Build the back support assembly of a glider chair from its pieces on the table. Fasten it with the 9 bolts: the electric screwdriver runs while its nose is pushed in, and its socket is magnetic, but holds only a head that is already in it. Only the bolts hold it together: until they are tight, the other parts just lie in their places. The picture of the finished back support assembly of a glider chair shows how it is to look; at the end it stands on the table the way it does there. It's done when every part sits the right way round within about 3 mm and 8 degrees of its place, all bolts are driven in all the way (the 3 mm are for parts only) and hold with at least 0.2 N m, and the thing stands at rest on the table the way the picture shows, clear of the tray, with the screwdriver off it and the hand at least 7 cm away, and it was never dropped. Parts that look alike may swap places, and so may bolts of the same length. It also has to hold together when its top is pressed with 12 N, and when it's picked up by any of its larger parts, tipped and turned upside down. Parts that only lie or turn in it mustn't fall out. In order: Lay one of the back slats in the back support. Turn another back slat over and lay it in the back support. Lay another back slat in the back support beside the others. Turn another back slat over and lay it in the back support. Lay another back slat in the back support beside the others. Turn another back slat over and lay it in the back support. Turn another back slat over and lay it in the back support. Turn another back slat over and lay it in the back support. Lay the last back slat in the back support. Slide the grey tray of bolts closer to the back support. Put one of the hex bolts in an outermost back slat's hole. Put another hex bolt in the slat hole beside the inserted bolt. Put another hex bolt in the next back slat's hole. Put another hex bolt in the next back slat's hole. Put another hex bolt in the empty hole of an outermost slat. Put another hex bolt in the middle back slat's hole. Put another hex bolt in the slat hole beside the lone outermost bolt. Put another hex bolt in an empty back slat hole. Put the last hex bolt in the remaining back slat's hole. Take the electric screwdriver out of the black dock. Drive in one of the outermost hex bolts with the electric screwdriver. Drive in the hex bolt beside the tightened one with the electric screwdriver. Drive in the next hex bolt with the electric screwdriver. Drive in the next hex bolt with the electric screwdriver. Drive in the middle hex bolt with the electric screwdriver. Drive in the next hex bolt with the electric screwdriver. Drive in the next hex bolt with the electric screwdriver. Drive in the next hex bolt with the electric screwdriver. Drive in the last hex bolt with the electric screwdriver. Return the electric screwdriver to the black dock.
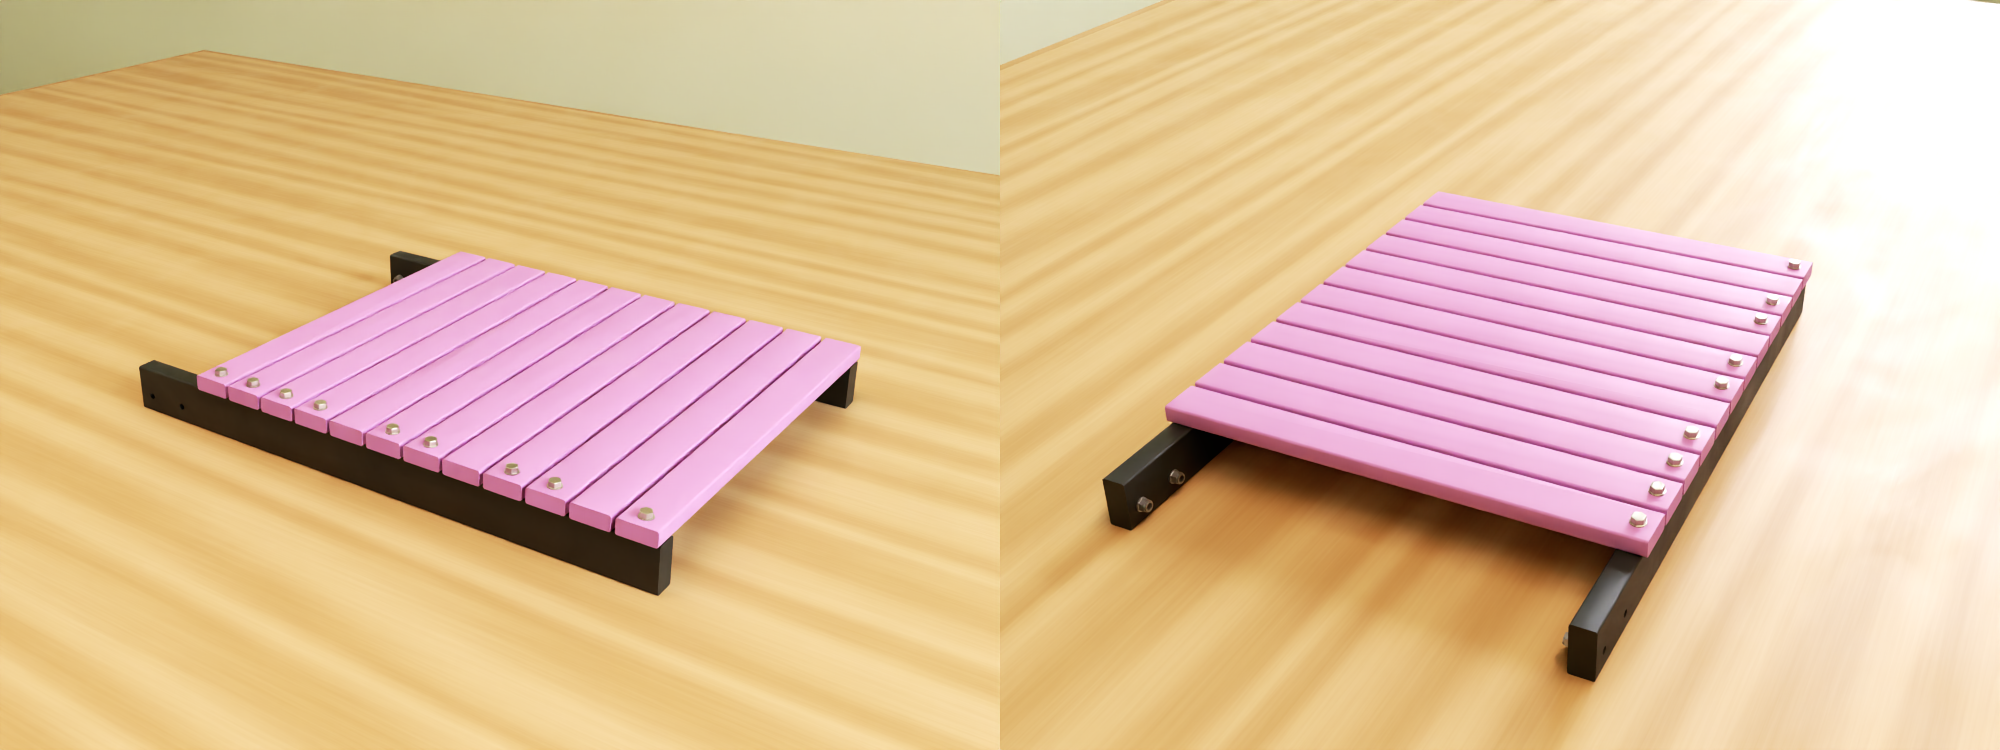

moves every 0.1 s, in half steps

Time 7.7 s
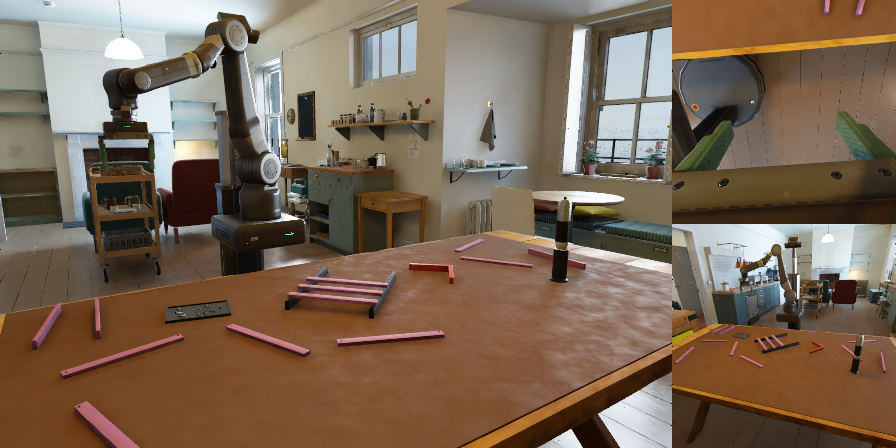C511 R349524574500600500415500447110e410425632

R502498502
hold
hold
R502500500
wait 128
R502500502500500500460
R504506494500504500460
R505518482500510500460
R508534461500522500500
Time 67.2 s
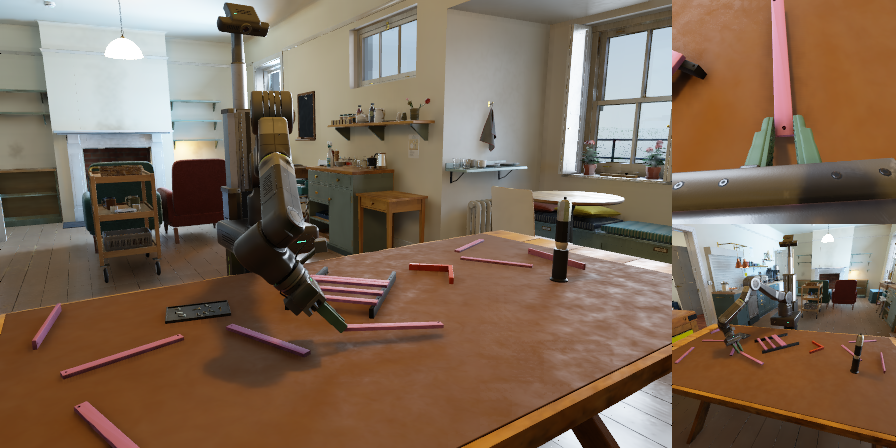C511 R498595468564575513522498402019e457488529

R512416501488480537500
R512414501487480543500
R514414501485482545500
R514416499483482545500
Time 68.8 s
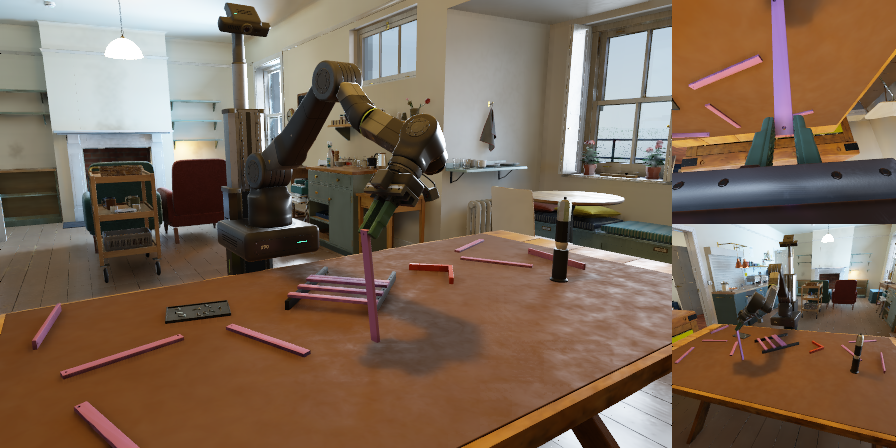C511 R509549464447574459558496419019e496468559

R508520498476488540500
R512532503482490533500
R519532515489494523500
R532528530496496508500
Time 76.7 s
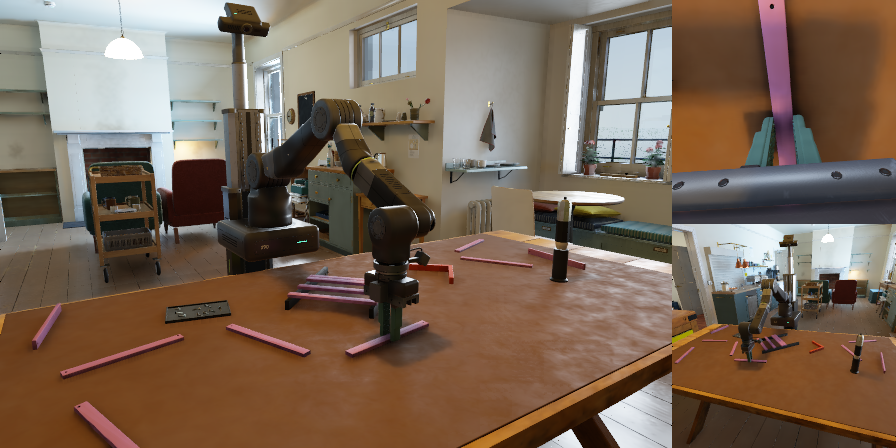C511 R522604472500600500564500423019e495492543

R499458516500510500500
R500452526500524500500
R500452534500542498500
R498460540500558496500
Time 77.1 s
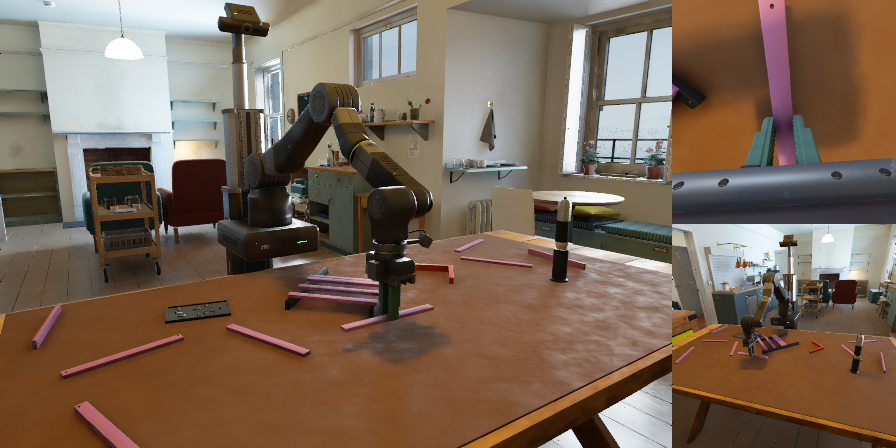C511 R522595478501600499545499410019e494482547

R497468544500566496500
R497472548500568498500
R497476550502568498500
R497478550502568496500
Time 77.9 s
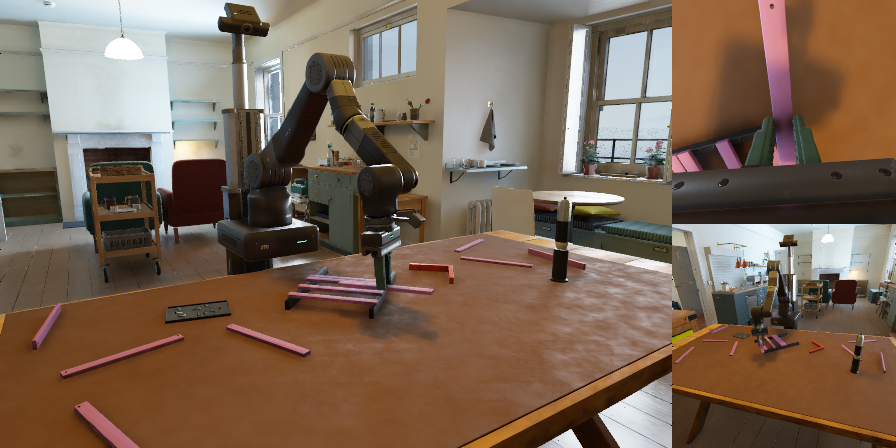C511 R521586499506600498446501416019e491463560

R497486552504568496500
R495486552504568496500
R495486554504568496500
R497490554504570496500
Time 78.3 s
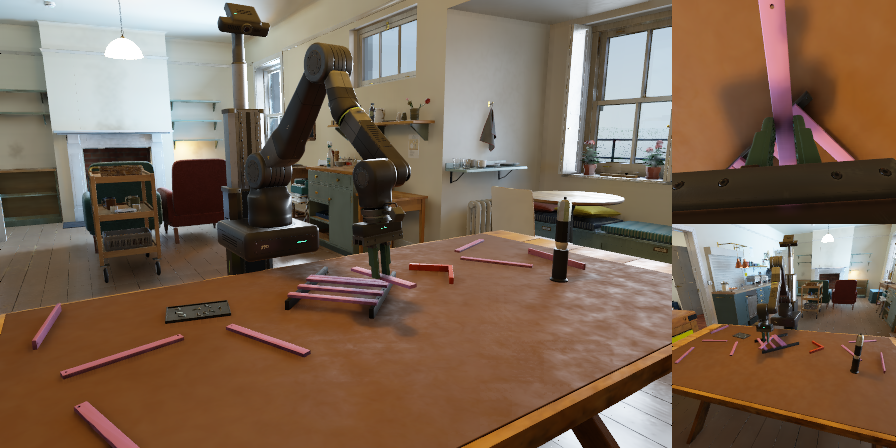C511 R520584510508600497412505453019e490456567

R497492552506570496500
R497494552506568496500
R495494552506568496500
R497496552506568496500
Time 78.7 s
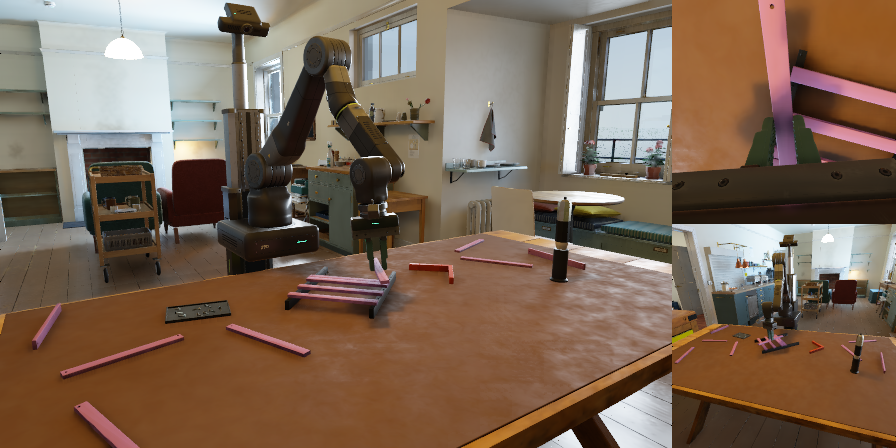C511 R520583521510599496400510502019e490451573

R497496552506570496500
R495496552506570494500
R495496552506568494500
R495500550508568496500
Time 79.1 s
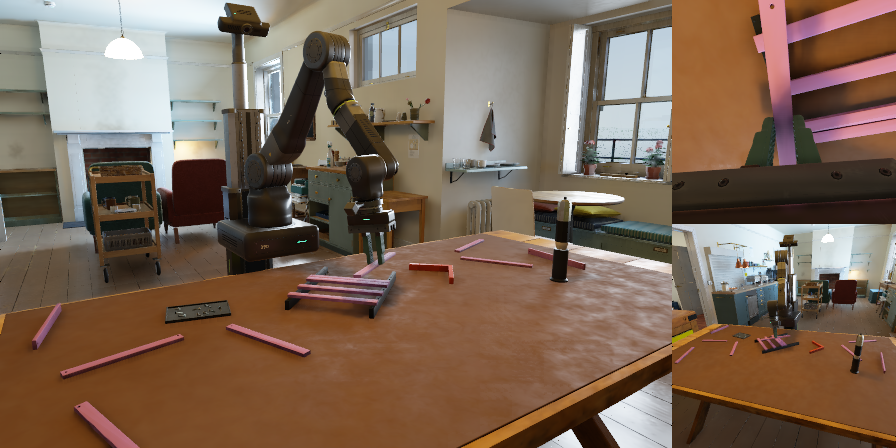C511 R519582532512599495415512551019e489446579

R497502548508568496500
R497502546508568494500
R497502546508568494500
R497502546508570494500
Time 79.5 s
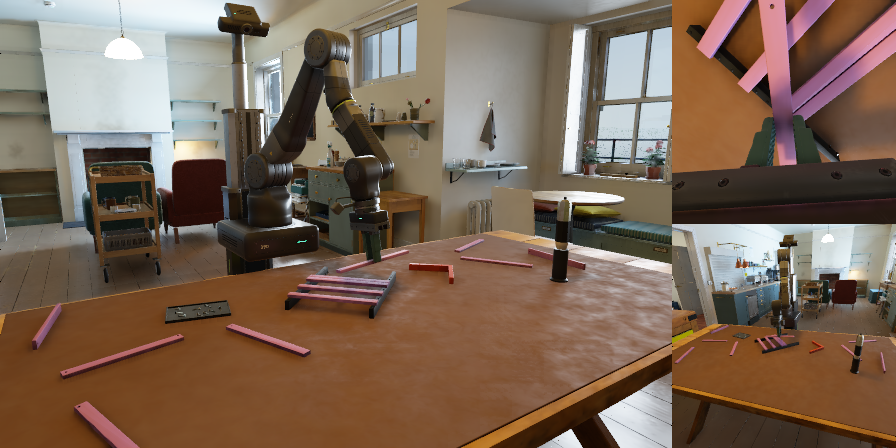C511 R519583542513599495452511587019e489444584

R497504546510570493500
R495508544510568493500
R495510542510566495500
R498510540510564495500
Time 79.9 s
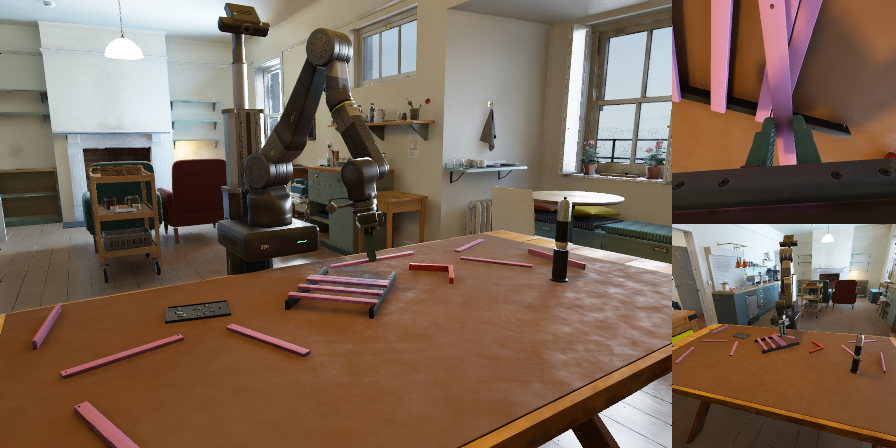C511 R518585551515599495500505600019e491443588

R498512534508556494500
R496516528506544496500
R495516520504528498500
R497518512
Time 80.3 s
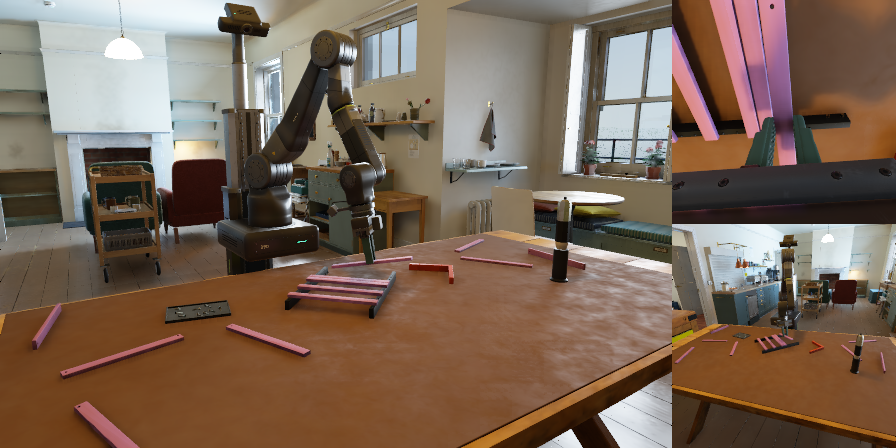C511 R518589557516599494528501596019e494444590

R498512506
hold
R498500502
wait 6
R496498500
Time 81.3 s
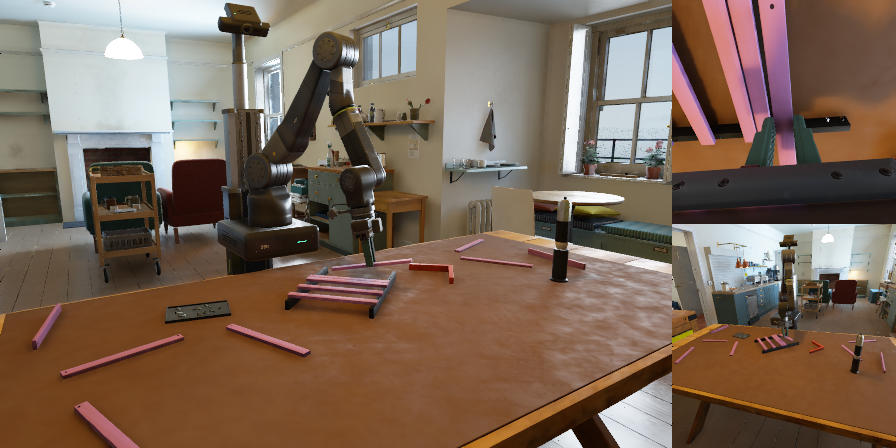C511 R518590557516598494528501596019e495445589

R484502503
R466506504502502504500
R448510507505502514500
R440516510507500522500
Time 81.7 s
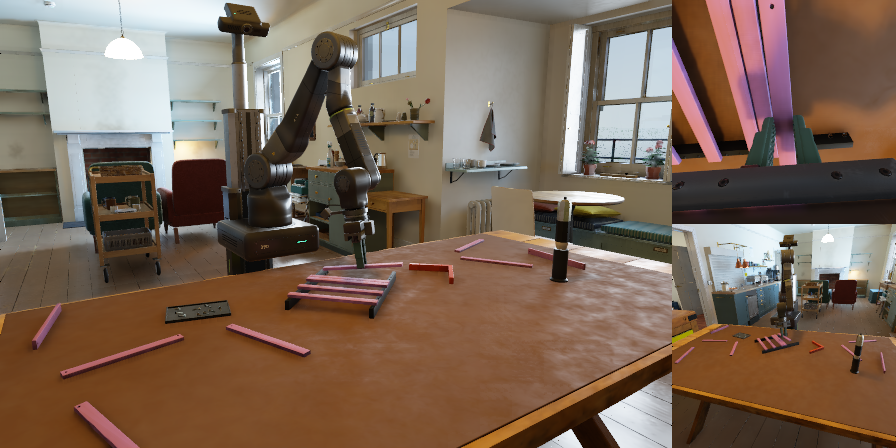C511 R510592558510599497529501596019e494445588

R448520507505500522500
R464522504503500516500
R482520505502500508500
R494516504
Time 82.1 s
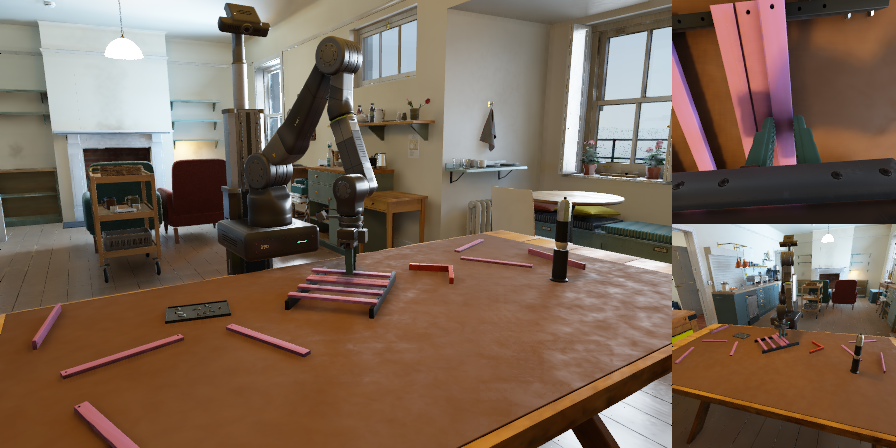C511 R504597559500600499529500596019e497449584

R500512502
R500508502
R500504500
R498500500
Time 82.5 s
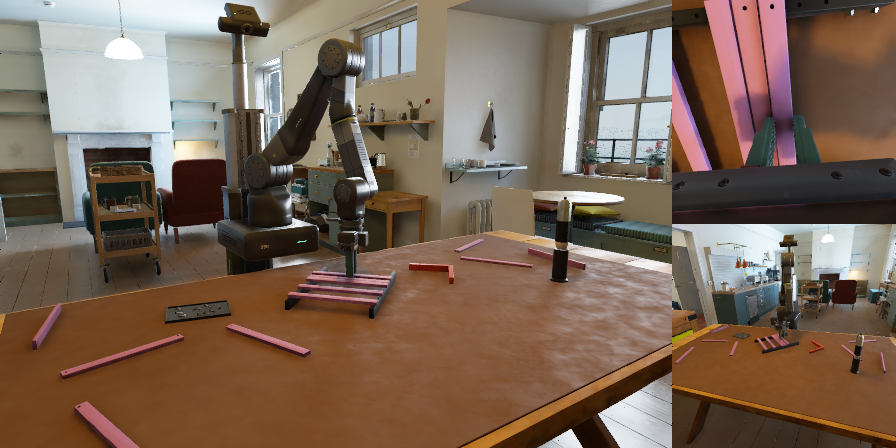C511 R504598559500600499528501596019e499451583

hold
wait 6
R498500502
R496500504
hold
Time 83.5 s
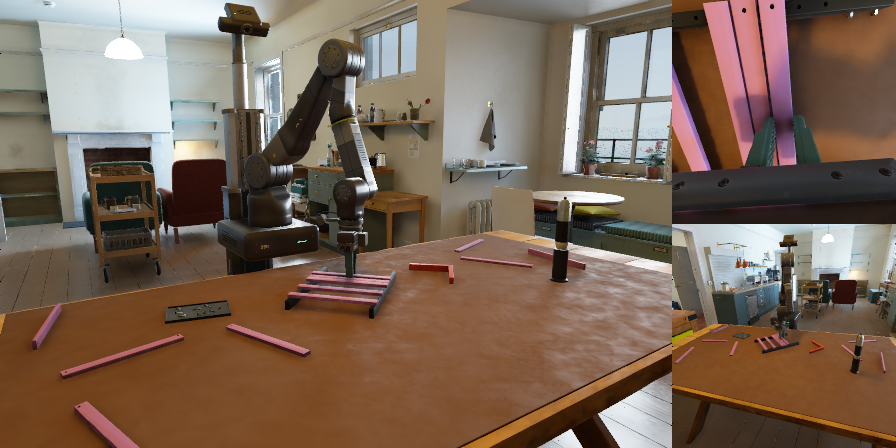C511 R504599559500600499529500596019e499451583

hold
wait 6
R498498500500500500514
R498498500500500500507
hold
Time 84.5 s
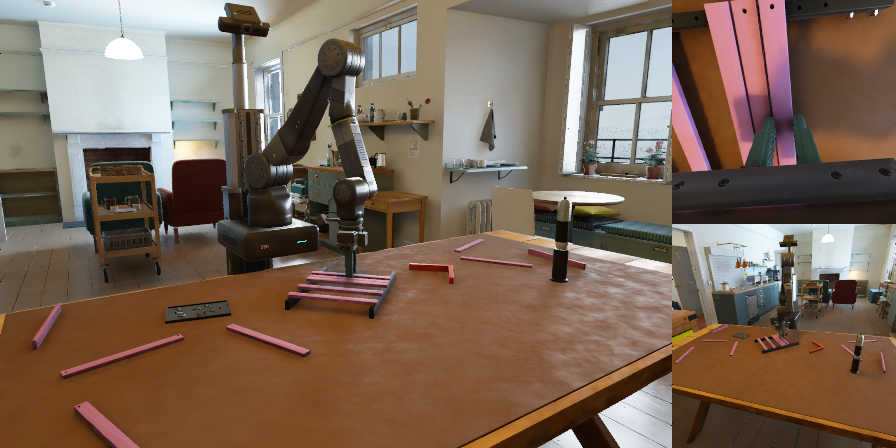C511 R504599559500600499529500596029e499451583

hold
R500494502
R500482502
R502462500500500500510
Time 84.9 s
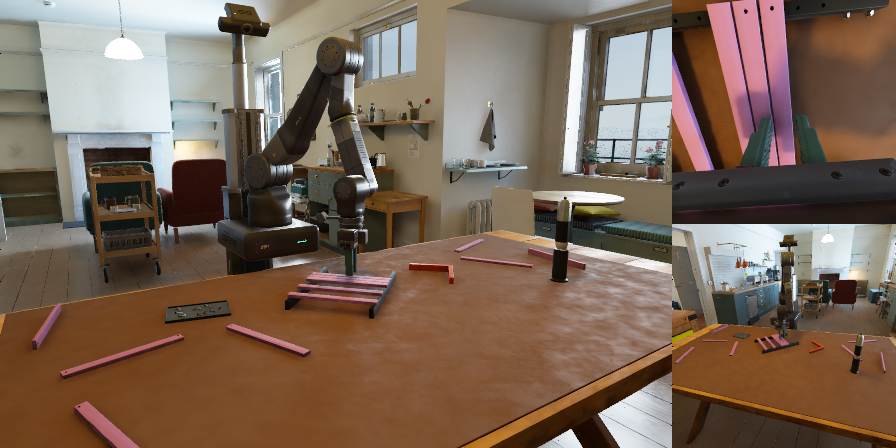C511 R504596559500600500529500596026e498449584

R506444498
R516428495
R528418492
R537416490
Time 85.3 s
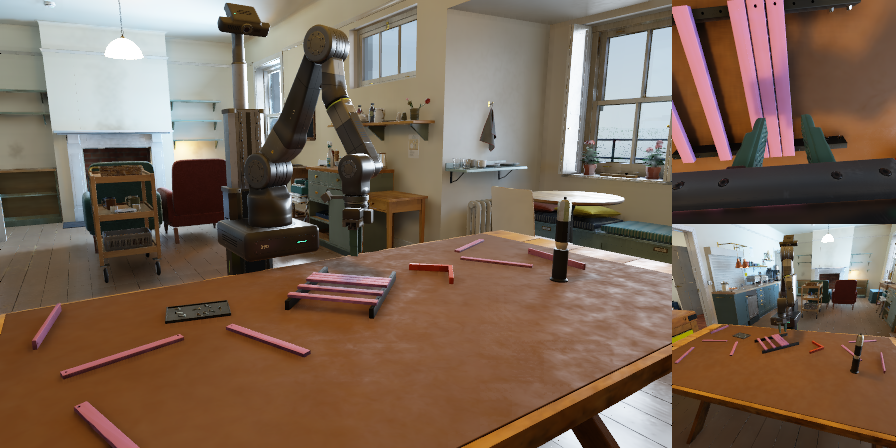C511 R509580558500600499528501596036e489440592

R541420487
R539432488
R532444492
R524458495
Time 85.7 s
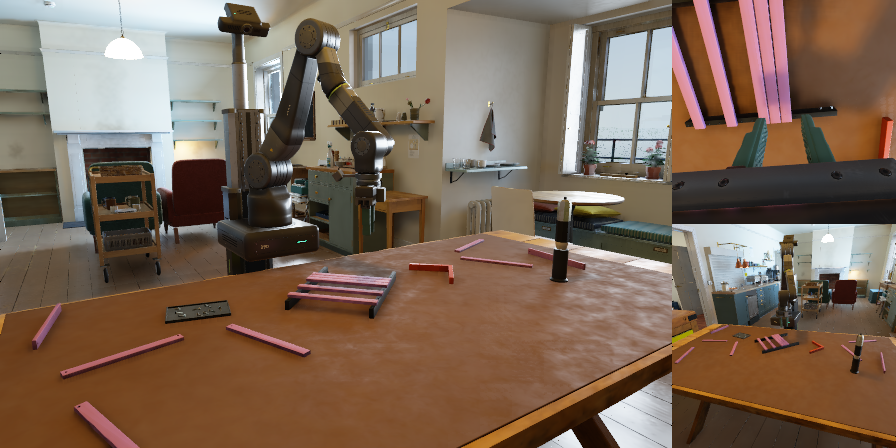C511 R517567556500600499529501596036e482434599

R514472497
R506484498
R502492500
hold
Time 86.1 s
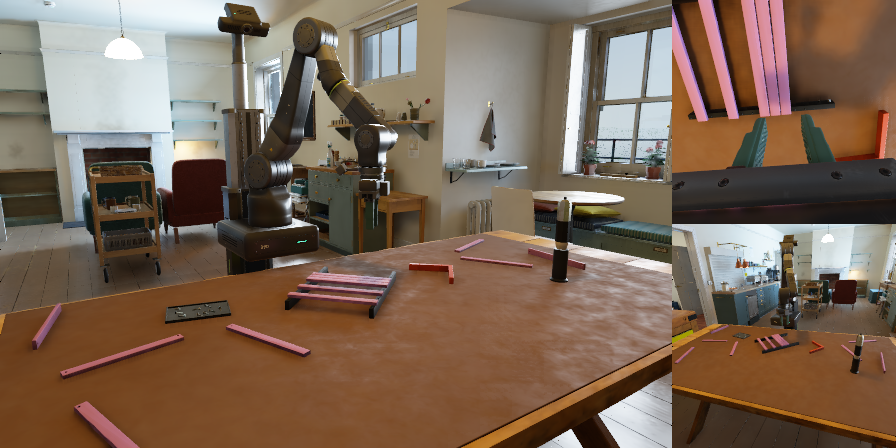C511 R518564555500600499529501596036e481433600

hold
hold
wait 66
B503494500
B508483500
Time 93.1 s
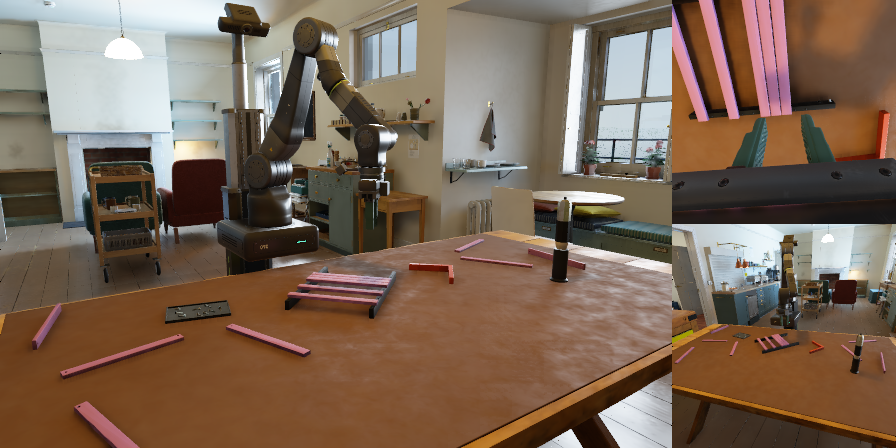C511 R518564554500600499529501596036e480433599

B515471500
B520461500
B525453500
B527447499
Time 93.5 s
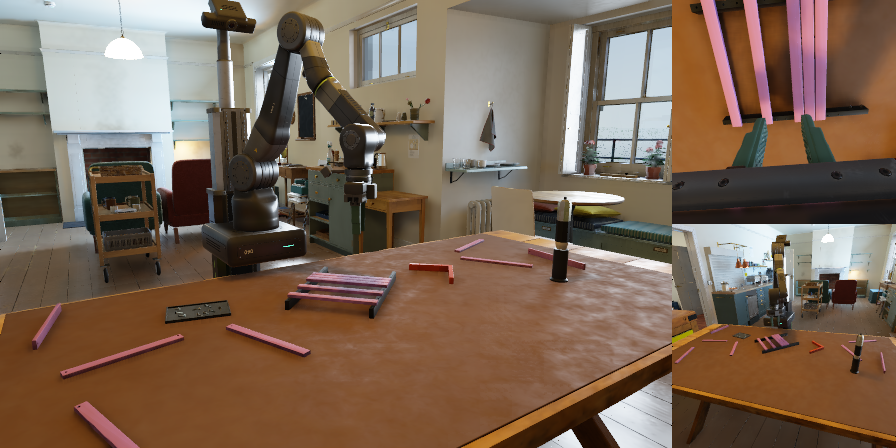C511 R507564537500600499529501596036e471433584

B529444499
B529444500
B528446500
B525450500
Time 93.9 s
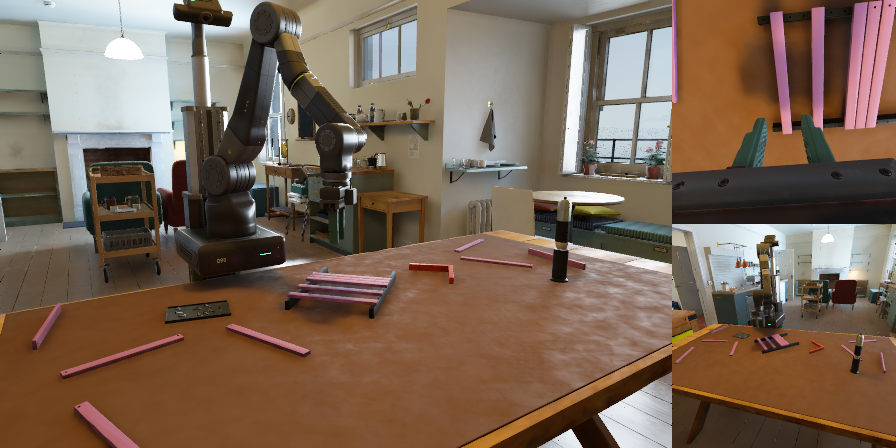C511 R493564514500600500529500596036e457433561

B522458500
B517467500
R502498504498500500500 B512478499
B505489500
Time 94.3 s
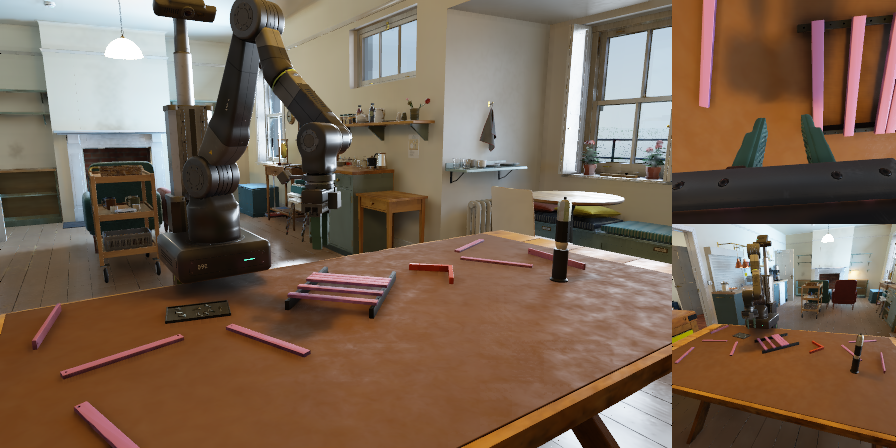C511 R485564501500600499529501596036e448433547

hold
R500500504
hold
hold
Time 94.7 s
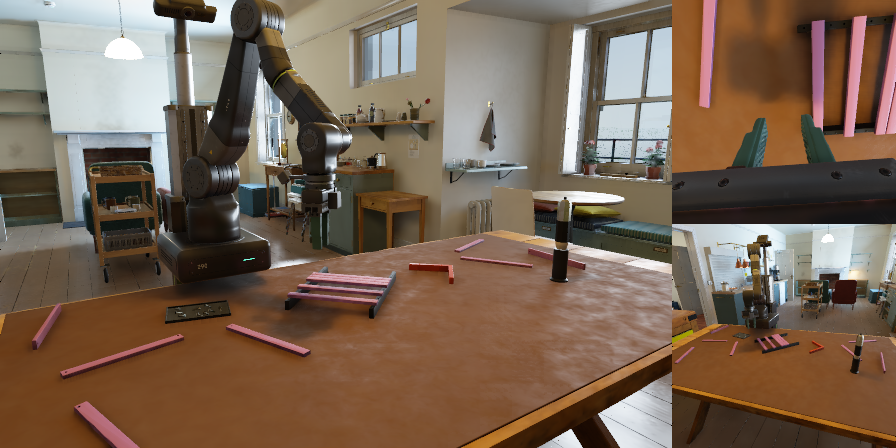C511 R486564502500600499529501596036e448433547

hold
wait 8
R498500500500500500503
R488502497500494500500
R475508491500484500500
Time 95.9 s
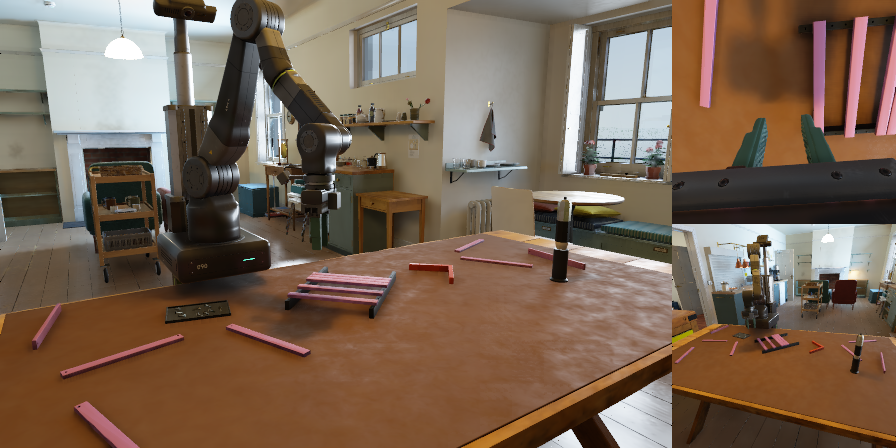C511 R485564501500600499527501596036e448433546

R459516486500470500500
R445524483500456500495
R437528480500446500500
R433530480500440500500
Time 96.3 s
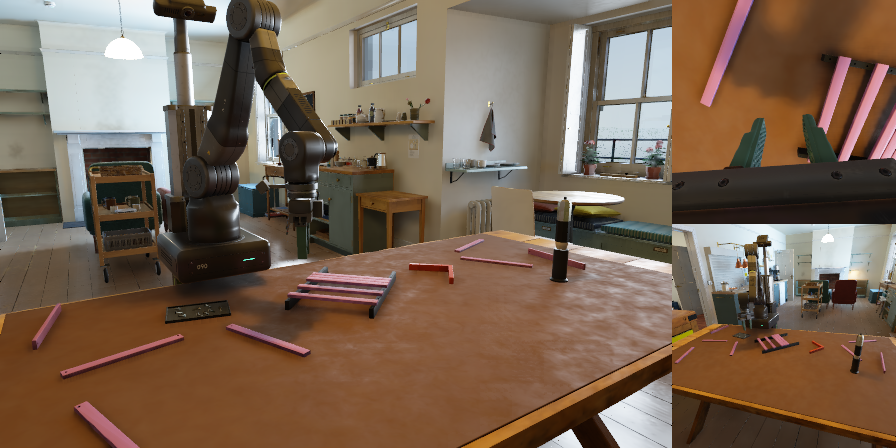C511 R474569498500600499497501600039e446434542

R437526482500446500505
R445520485500454500500
R459512488500466500500
R471508492500480500500
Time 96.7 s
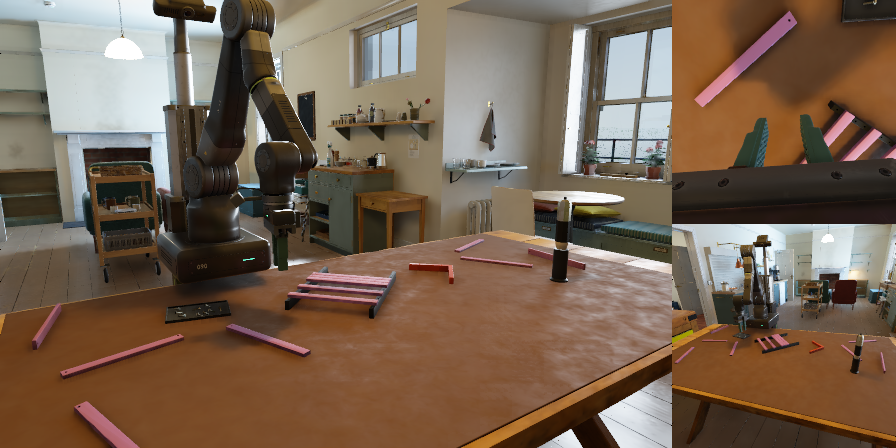C511 R463574494501600499464501593034e444435537

R484504497500490500500
R492502500
hold
hold
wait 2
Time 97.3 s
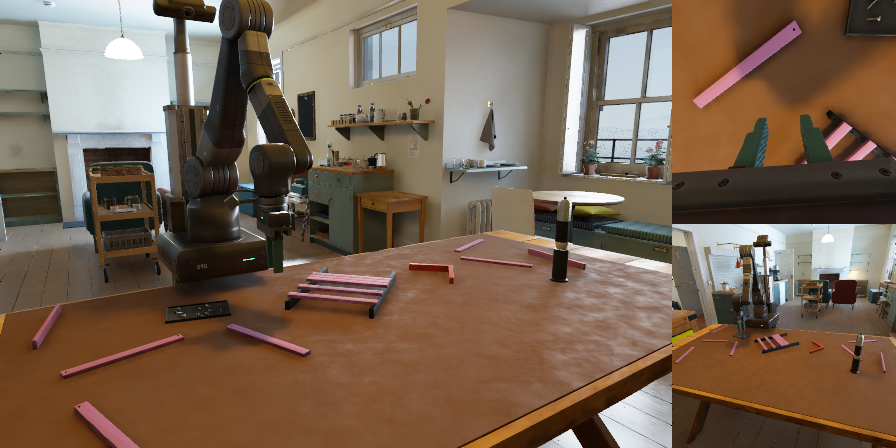C511 R461574493501600499459501591034e443435535

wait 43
R498500500500496500500
R494506498500486502500
R490512495500474502503
R484518493502458502500
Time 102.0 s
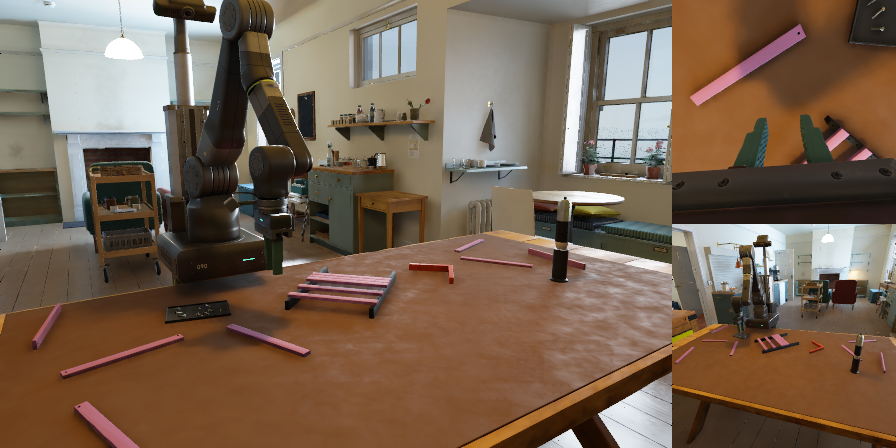C511 R460576493500600500450500587034e444436534

R481522491504446504500
R481526489504436504495
R483526487504432504500
R481526485506430502500
